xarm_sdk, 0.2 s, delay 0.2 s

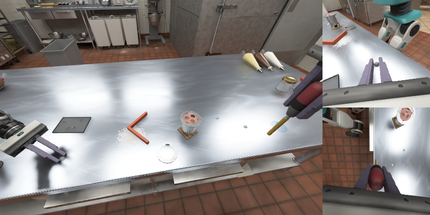R 384 -368 263, 0 0 -100, 100 2 0, 36. L 357 399 19, -31 -81 -50, -93 36 0, 17. Base. Head 0 45. Camera 152 0 499, 71 0 -71, 0 -100 0
right.set_servo_cartesian([383.9, -367.7, 263.3, 180.0, -0.1, 91.1])
right.set_gripper_position(237)
left.set_servo_cartesian([356.6, 399.4, 19.0, 179.6, -60.3, -110.8])
left.set_gripper_position(113)
base.move(0.0, 0.0, 0.0)
head.move(-0.1, 45.0)

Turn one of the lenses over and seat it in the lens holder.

right.set_servo_cartesian([383.7, -367.6, 264.5, 180.0, -0.1, 91.0])
right.set_gripper_position(170)
left.set_servo_cartesian([364.4, 392.2, 57.9, 187.8, -46.5, -119.3])
left.set_gripper_position(99)
head.move(0.0, 45.0)
